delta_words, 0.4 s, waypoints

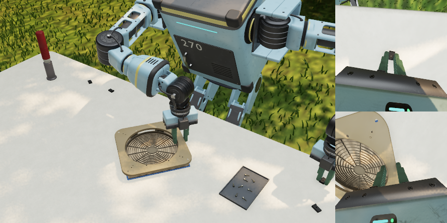R 26 801 892, 0 100 0, 96 0 27, 29. L 475 825 717, 0 100 0, 69 0 -72, 15. Base. Camera 837, -1 61 80, 100 2 0

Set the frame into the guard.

R down 3 away 1 tipaway 0 close 29 L right 0 tipaway 0 close 15
